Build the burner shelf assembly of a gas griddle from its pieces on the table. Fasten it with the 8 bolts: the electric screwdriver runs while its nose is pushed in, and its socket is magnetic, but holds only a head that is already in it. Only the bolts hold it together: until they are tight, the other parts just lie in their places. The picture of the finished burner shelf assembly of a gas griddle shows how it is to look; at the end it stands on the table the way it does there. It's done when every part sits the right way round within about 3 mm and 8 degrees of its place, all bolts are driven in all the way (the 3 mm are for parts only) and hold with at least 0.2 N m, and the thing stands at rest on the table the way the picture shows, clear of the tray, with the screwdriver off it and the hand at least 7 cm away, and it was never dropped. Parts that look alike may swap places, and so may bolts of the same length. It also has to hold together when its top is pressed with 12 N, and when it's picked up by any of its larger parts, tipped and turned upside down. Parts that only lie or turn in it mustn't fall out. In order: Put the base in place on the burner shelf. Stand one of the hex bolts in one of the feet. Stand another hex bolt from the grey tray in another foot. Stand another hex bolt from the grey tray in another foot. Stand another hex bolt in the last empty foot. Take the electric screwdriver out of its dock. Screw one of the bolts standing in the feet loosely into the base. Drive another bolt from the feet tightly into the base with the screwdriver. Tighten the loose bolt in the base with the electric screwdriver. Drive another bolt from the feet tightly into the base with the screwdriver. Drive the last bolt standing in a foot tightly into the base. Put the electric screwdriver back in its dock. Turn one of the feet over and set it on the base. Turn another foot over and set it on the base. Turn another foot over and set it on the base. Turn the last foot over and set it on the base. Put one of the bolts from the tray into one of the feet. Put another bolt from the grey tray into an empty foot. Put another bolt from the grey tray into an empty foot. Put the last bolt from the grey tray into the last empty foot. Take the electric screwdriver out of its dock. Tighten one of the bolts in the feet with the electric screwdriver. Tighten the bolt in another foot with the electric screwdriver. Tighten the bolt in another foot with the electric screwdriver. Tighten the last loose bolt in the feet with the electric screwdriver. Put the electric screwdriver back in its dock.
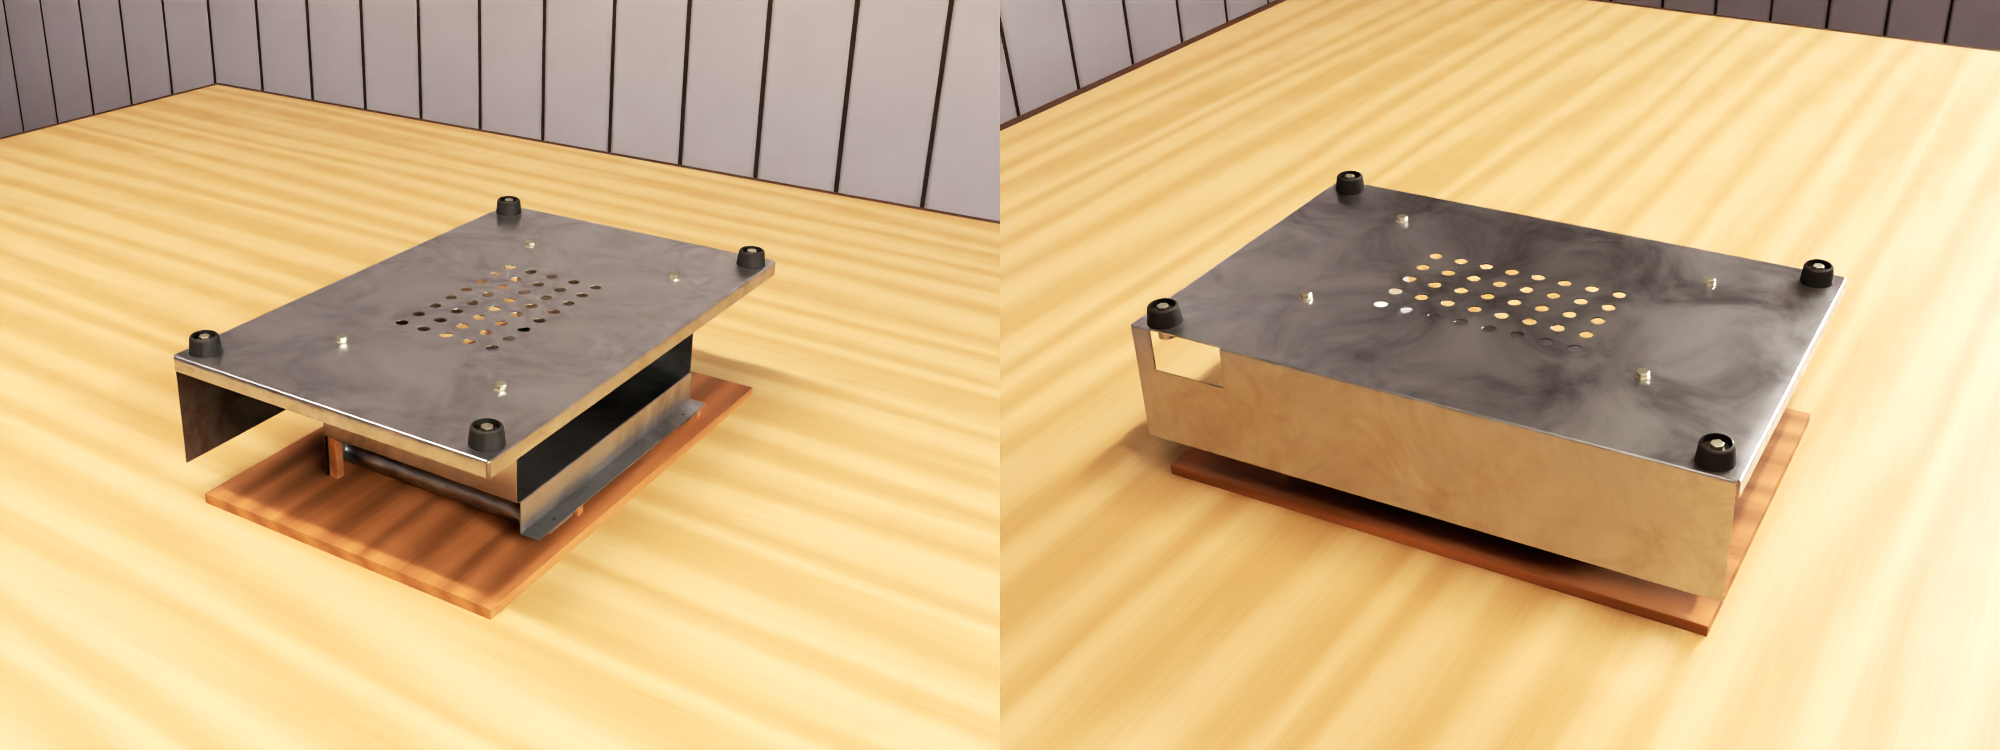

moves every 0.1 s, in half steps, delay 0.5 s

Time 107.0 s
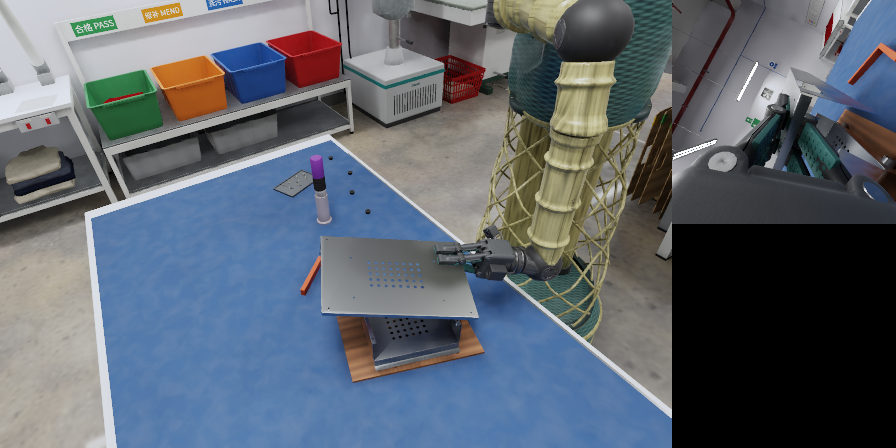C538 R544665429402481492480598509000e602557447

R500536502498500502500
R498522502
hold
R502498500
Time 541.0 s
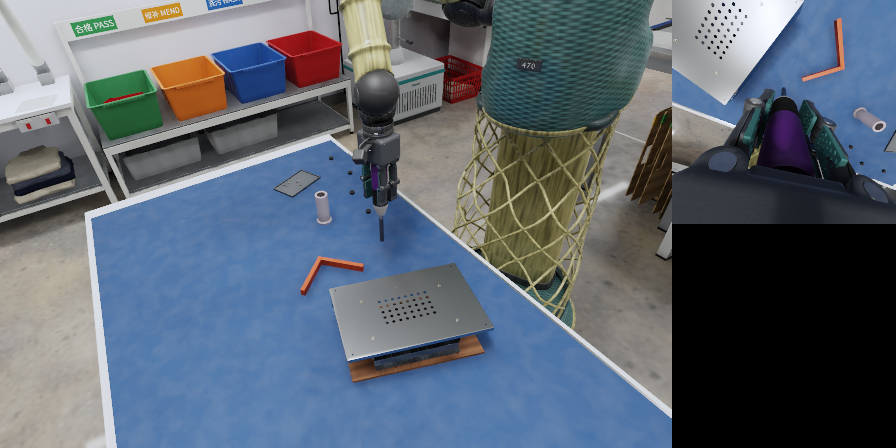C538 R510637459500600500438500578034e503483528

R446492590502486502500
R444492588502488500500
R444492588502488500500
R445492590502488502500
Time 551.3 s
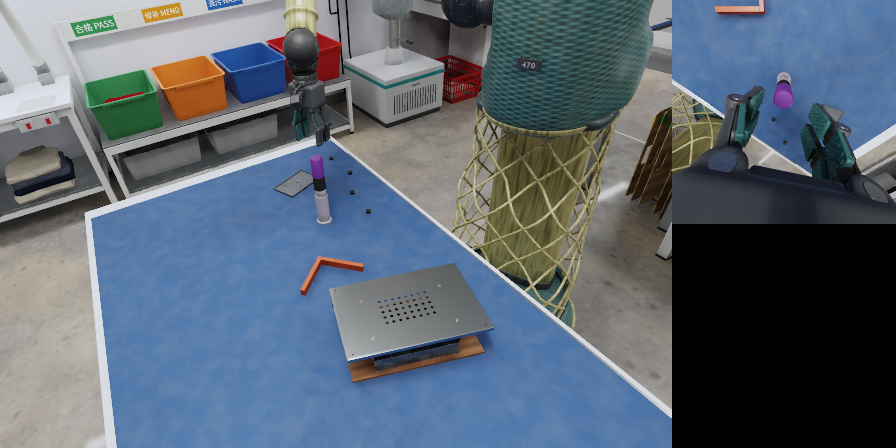C538 R470632524500600500419500559060e487484602

R498498562500510500500 B500500440
R501500532 B500500444
R502500500 B500500454
R500498464502496500500 B500500470
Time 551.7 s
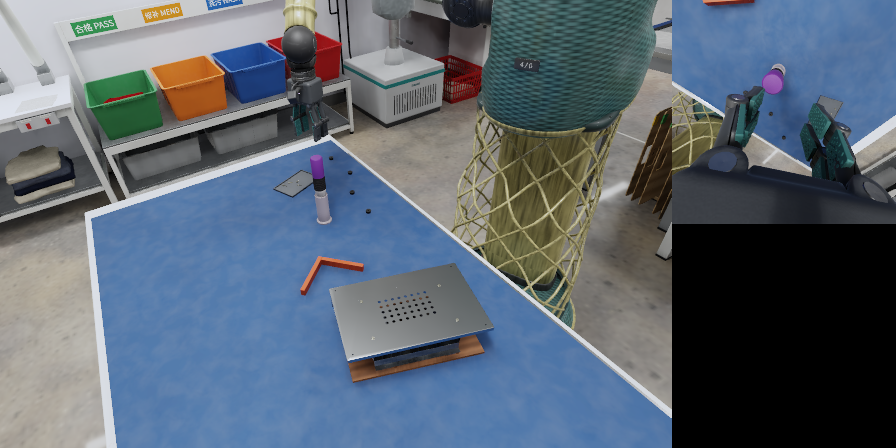C538 R468632536500600500424500565060e491484613

R496498434502490500500
R492500418502486500500
R493500430500488500500e468508459
R498500460
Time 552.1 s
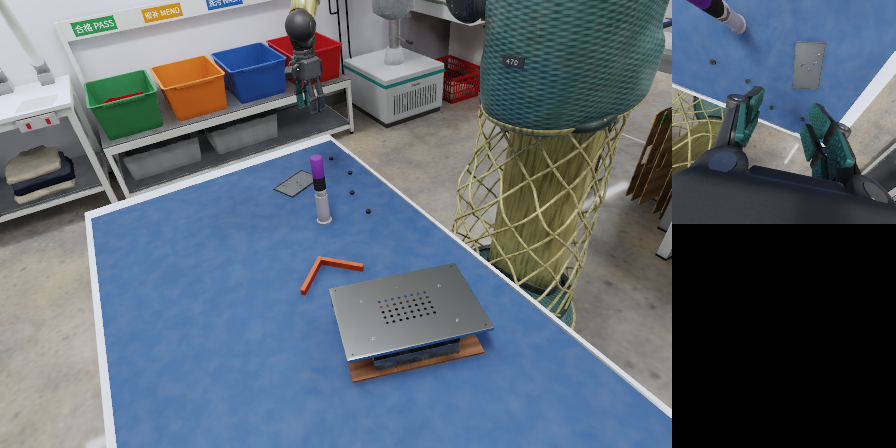C538 R467632580500600499441501581060e507483647

R502498484498498502500
R501498494e498504502
R500498496500498500500
R500500498
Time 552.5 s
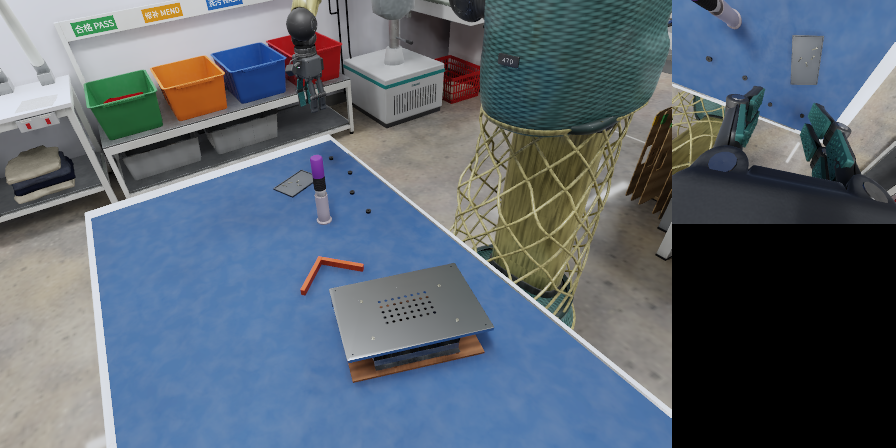C538 R467632577500600500441500580060e506484645

hold
hold
hold
hold
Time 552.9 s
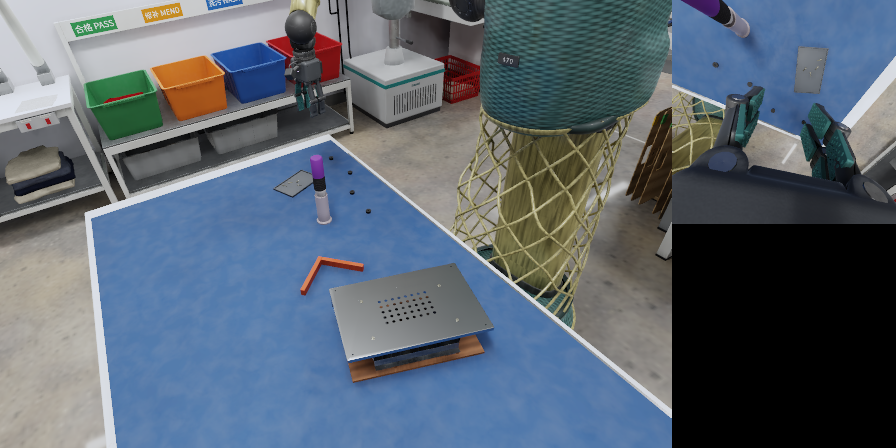C538 R467632572499600500438500579060e504484642

hold
hold
hold
hold
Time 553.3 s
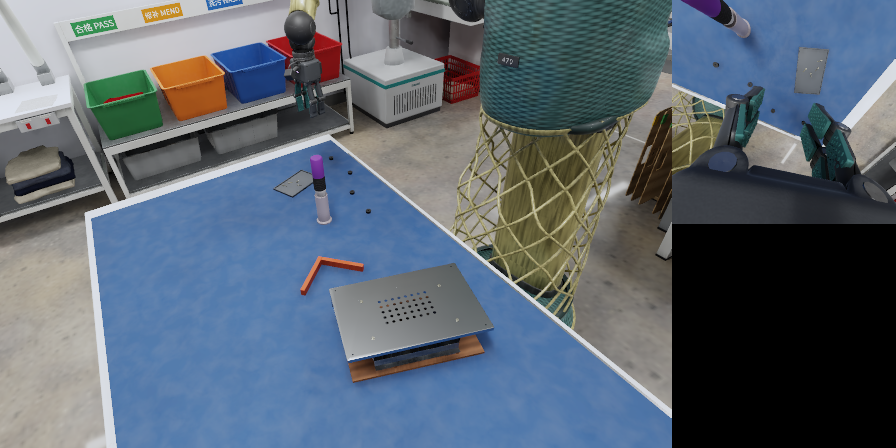C538 R466632571500600500438500578060e503485642

hold
hold
hold
hold
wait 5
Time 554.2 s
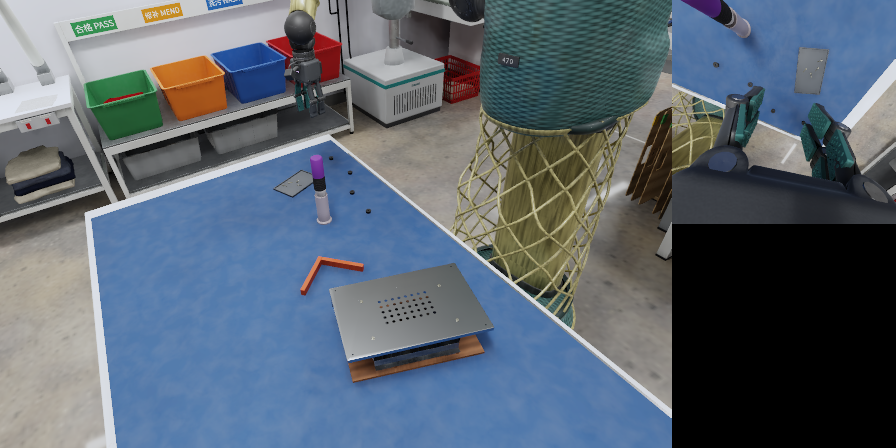C538 R466632571500600500438500578060e503485643

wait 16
R502500500
R503510512500504500500
R507524527500510500478
R510540543500532500500
R511552553500558500500
R511554553502574500500
R513548549502584500500
R513544547502588500500
R512542545502588500500
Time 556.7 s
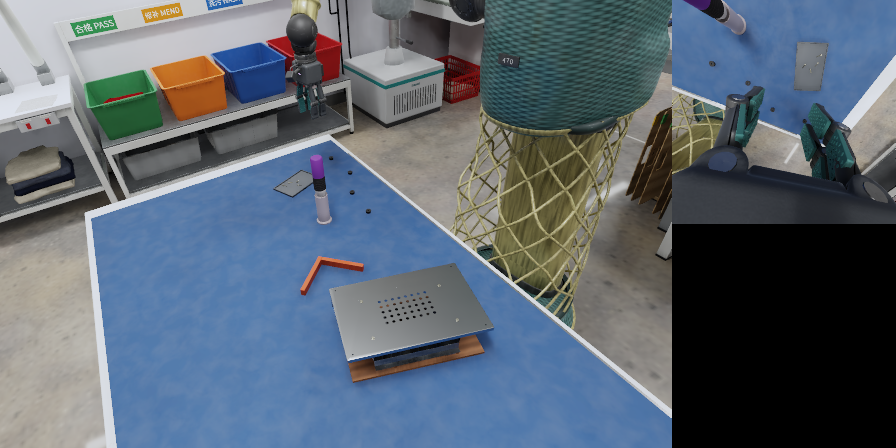C538 R467636575500600500443500582053e503485643

R510544545502588500500
R511544547502588500500
R511544547502588502500
R511544547502590502500
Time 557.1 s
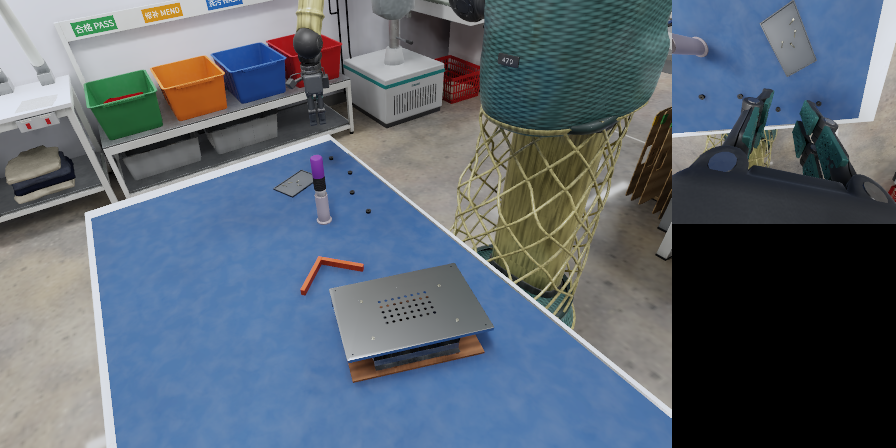C538 R470647587500600501498499600038e501482632

R511544547504590500500
R511544547502588500500
R511546547502586502500
R510546545502588502500
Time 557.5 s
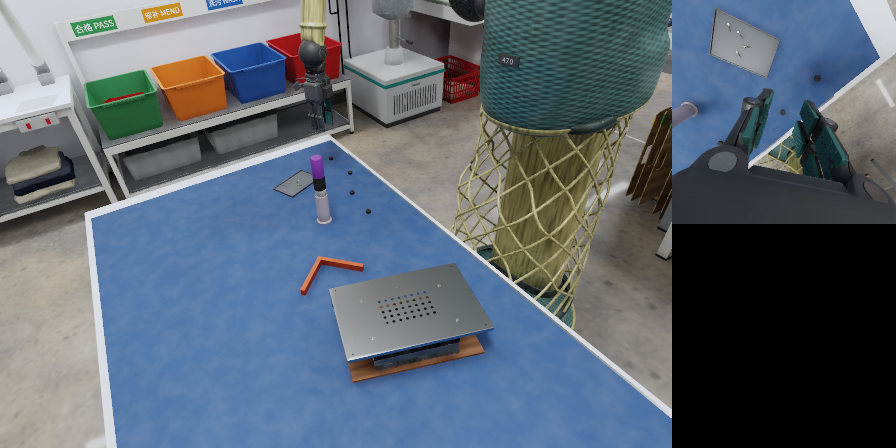C538 R472657597501600501561498579038e496483617

R510546543504588502500
R510548541504586502500
R510560541502580502500
R510570543502570502500
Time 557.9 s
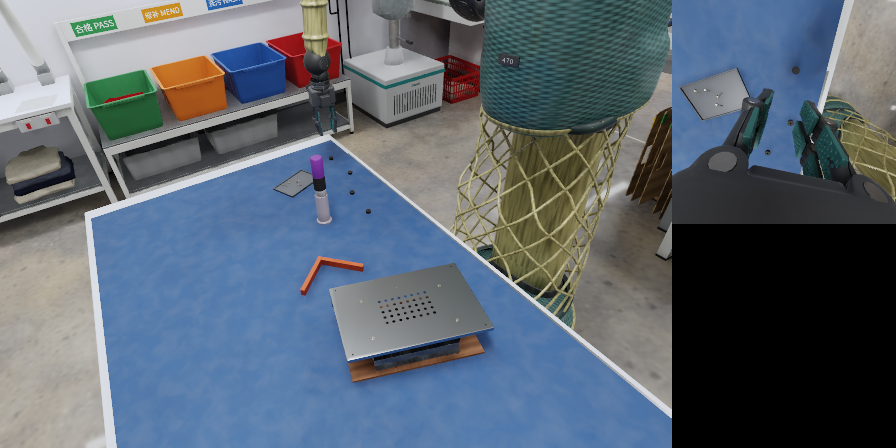C538 R474667608502600502597498523038e489489610

R507572531502544502500
R506566516500520500500
R502548502500506500500
R502534500
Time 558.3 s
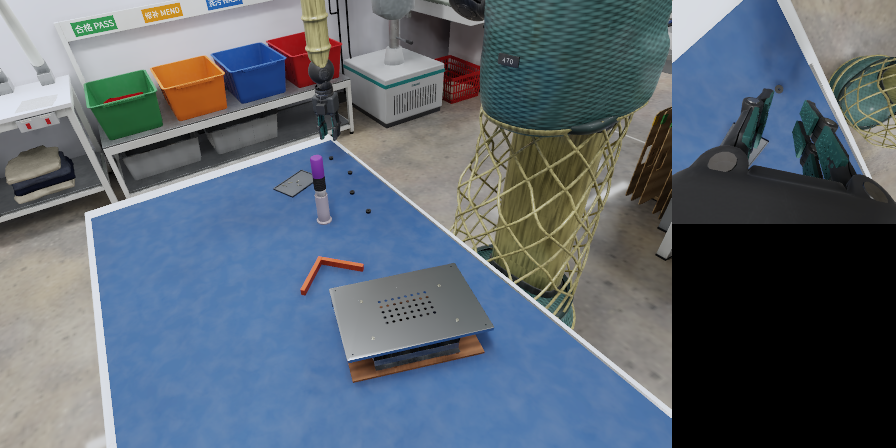C538 R477679617503600503590499457038e483499611

R500516498
R502504500
hold
hold
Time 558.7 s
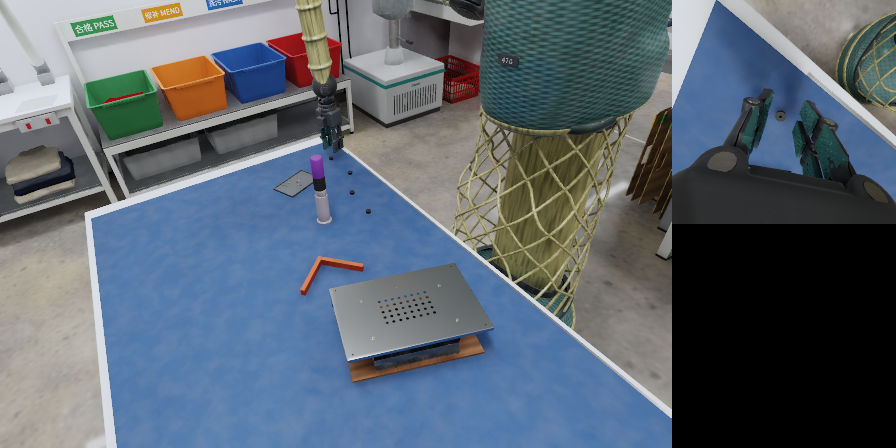C538 R478694623503600502575499433038e475515616

hold
hold
hold
hold
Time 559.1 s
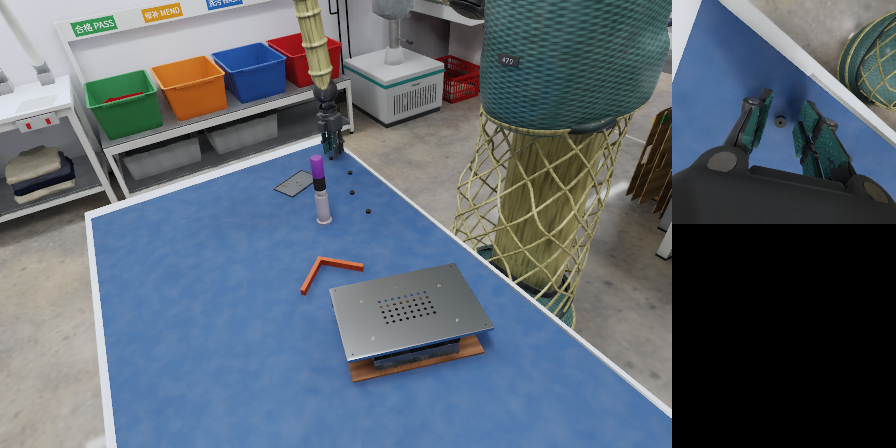C538 R478697623503600503575500433038e473520616

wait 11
R500500498500500500492
R500504500
R502510500
R502512500
R502510500
R502510500
R502508500
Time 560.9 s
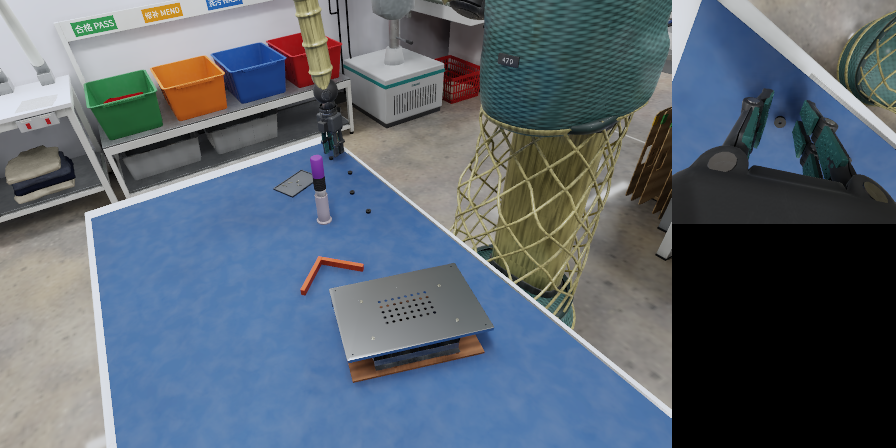C538 R478697623503600503575499434035e473520616

R502504500
hold
R500500500500500500470
hold
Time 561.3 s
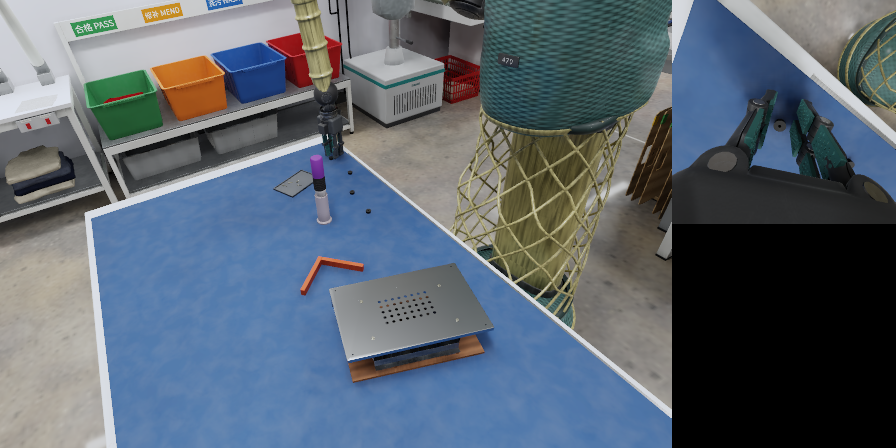C538 R478700623503600503575499434030e472522616

hold
hold
hold
hold
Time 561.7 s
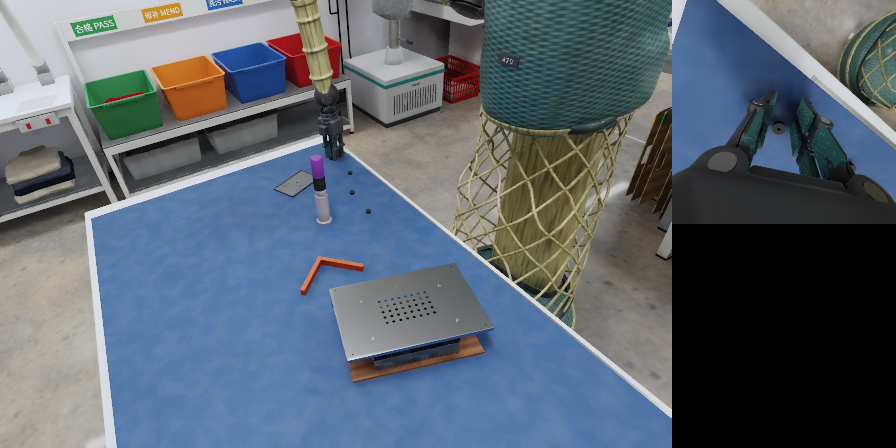C538 R478701623503600503575499434030e472523616

hold
hold
hold
hold
hold
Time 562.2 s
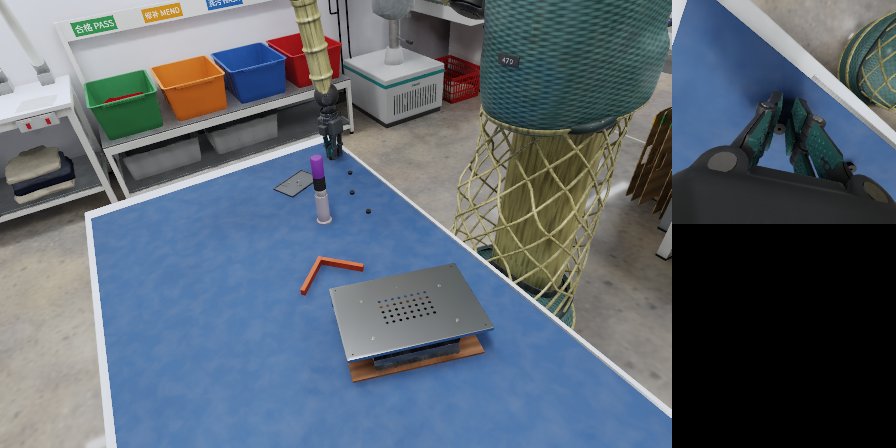C538 R478701623503600502575499434016e472523616

R502498498502500500500
R500494498506500495500
R498490496511500491500
R498488496519500484500
R499488494524500480500
R497490494526500477500
R497492494528500475500
R495492494530500475500
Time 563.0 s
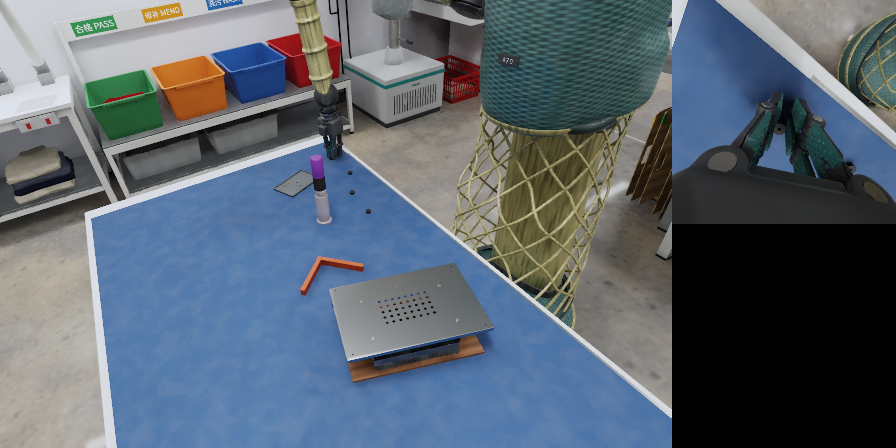C538 R478701623504600504575499434016e472523613

R495494492528500475500
R497496492528500475500
R497496494528500475500
R495496494528500475500
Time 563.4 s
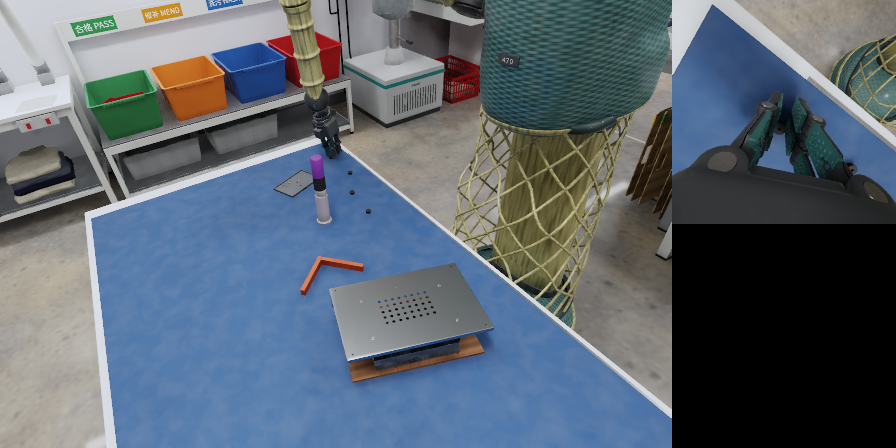C538 R477698622518596520575500434016e470525590

R495498492528500477500
R495500492530498477500
R495500494530500475500
R495500494528500475500
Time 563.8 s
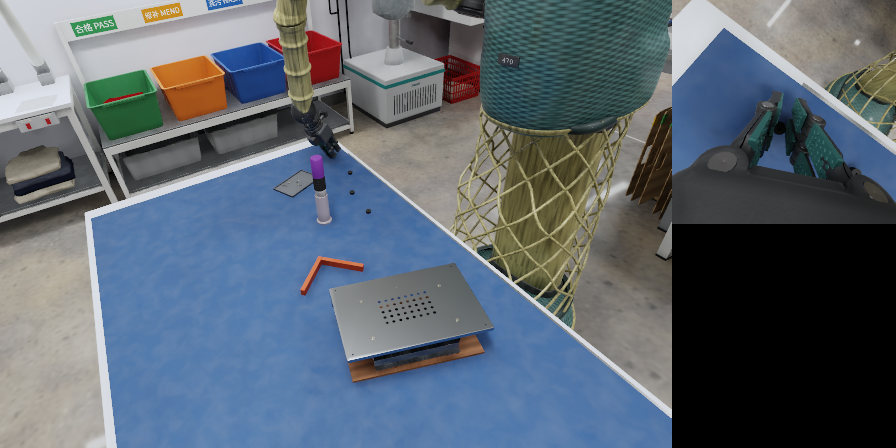C538 R476697621535585539575499433016e471533566

R495502494528500475500
R495502494528500475500e512584461
R495502494526500477500
R495504494524500480500
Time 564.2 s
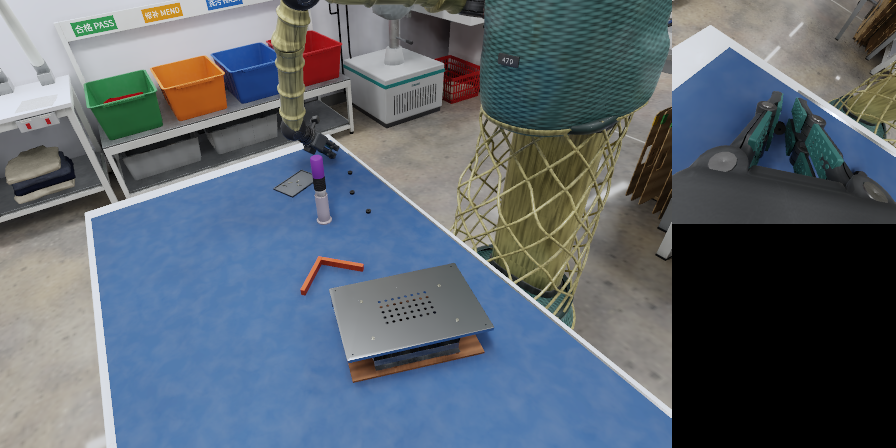C538 R475697619549567555575500434016e473547549

R498506498522500482500
R498504498515500486500
R500502500505500493514
R502500500502498498512
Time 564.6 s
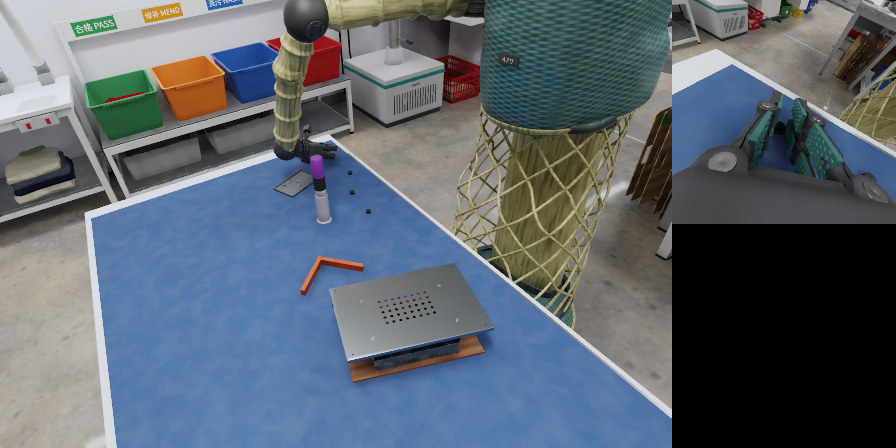C538 R474697618560544567574500433016e476564540

hold
R500500500500500500500
hold
hold
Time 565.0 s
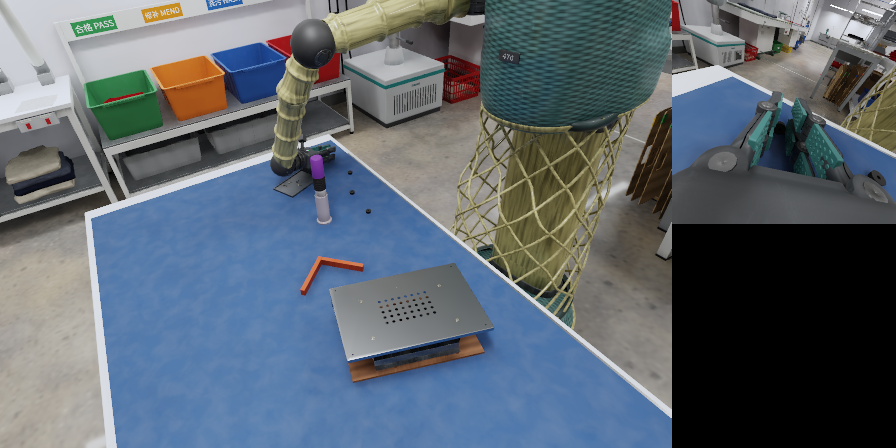C538 R473698617565525572574500433016e478577537

hold
hold
hold
hold
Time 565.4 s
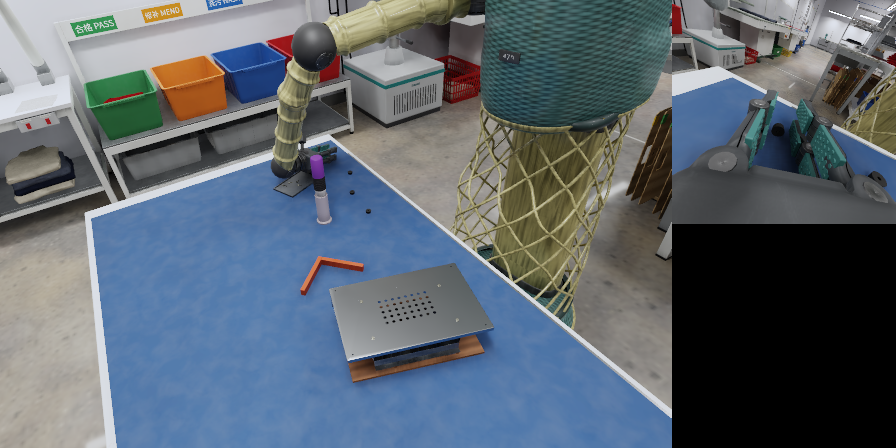C538 R473698617565523573575500434028e478578537

hold
R502498500498500502500
R504496502489500511500
R506496503480500518500
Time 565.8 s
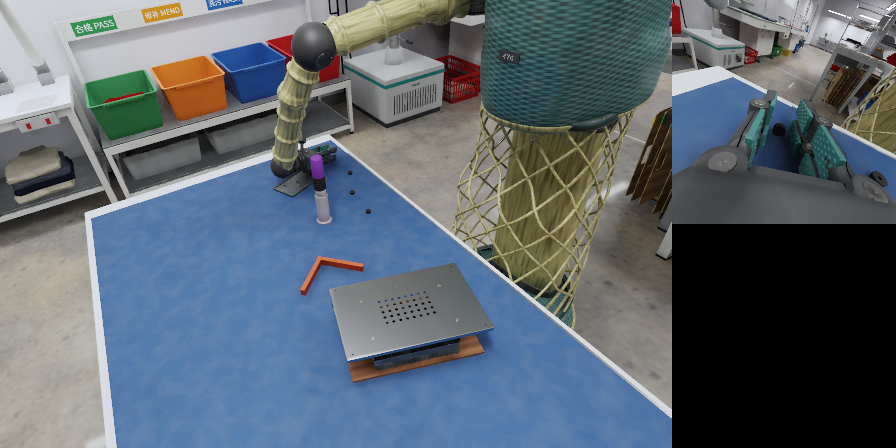C538 R473698617565524573575500434028e478578537

R509496507474500523500
R507498507474500523500
R505498506476500522500
R507498505476500522500
R507498507474500523500
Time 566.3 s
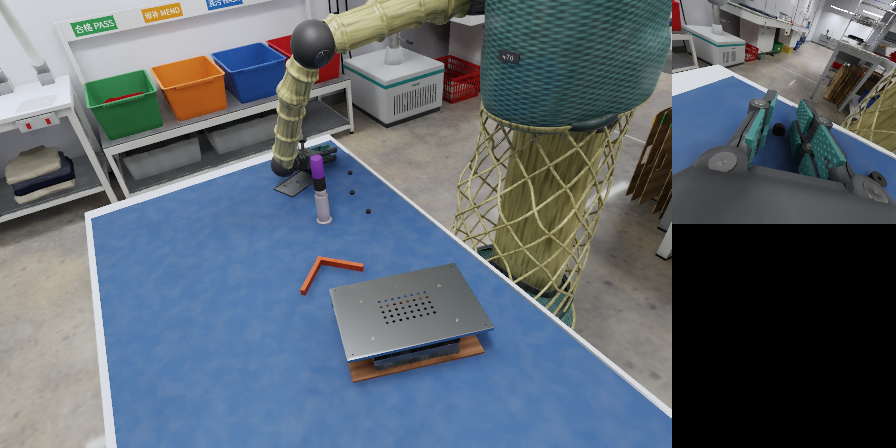C538 R473698617564528572575500434028e477575538

R507498507474500521500
R507498505474500521500
R505500506476500522504
R505500506476500522500
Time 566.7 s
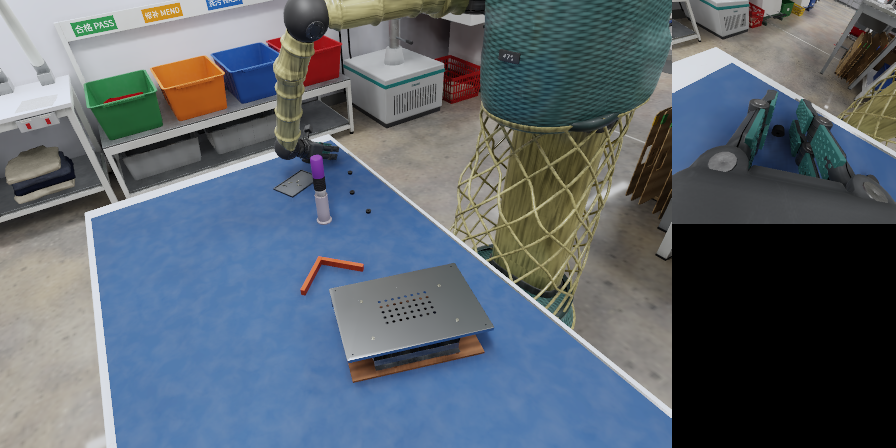C538 R475698619557551565575500434028e475560542

R507502505474500523500
R507502505474500523500
R507502505476500520500
R504502504476500520500
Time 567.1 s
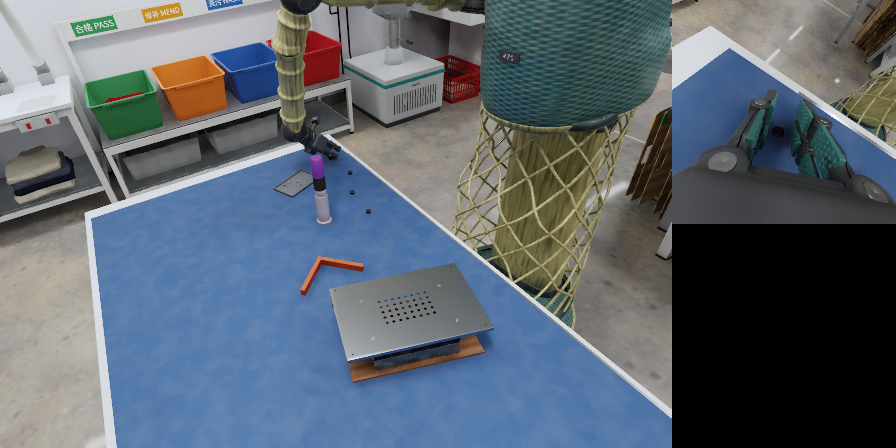C538 R476698621545573551575500434028e472542554

R504504504474500523500
R505504506474502523500
R507504505474500523500
R504506504476500522500
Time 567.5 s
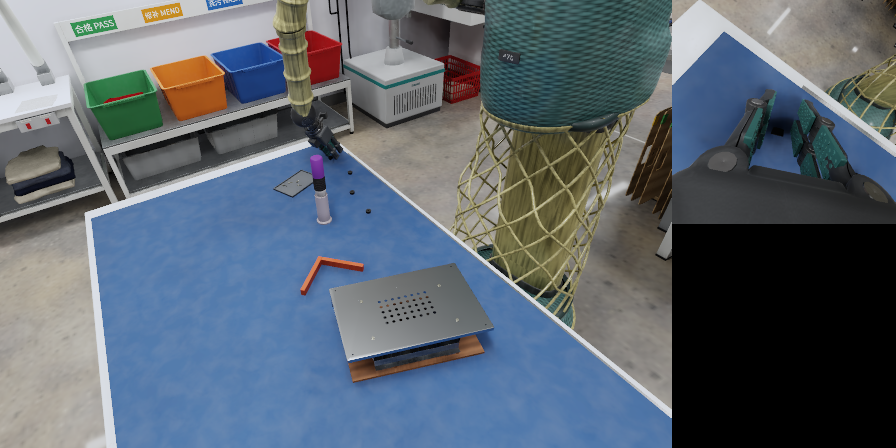C538 R477698622533586538575500434032e470534566

R504506502476500522500
R504506502474500521500
R504504504476500518500
R502502504487500511500
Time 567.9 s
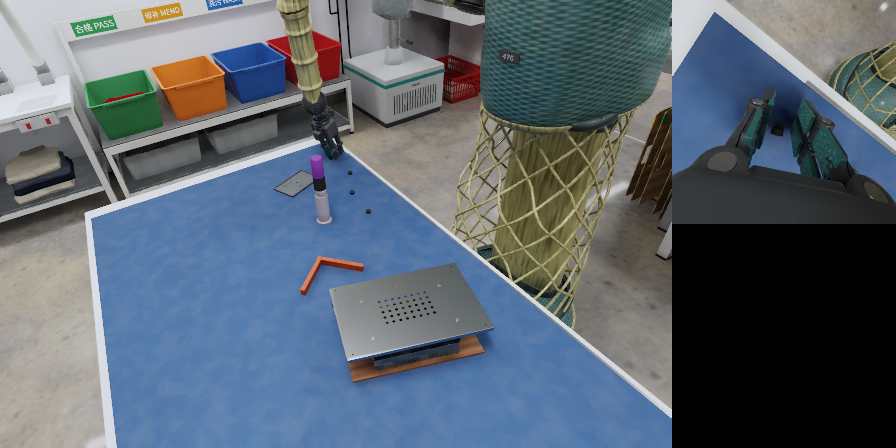C538 R478699623518596521575500434032e469526588

R500500500496500504500
hold
R504498496
hold
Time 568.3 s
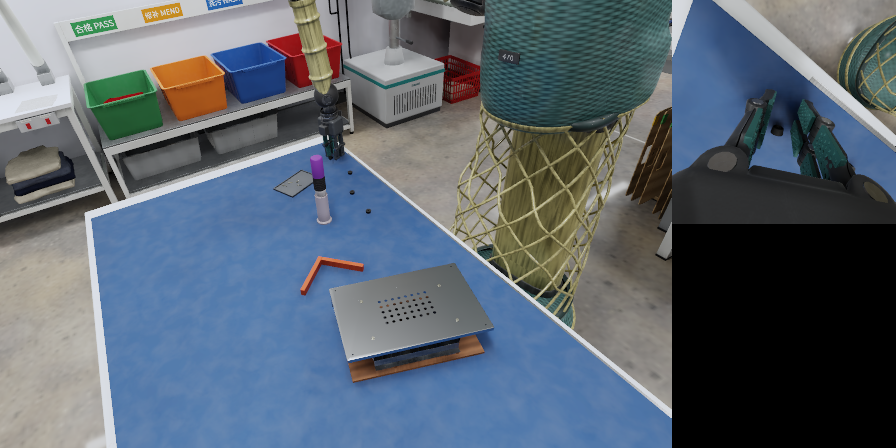C538 R479701623502600502575500434032e471523617

hold
hold
hold
hold
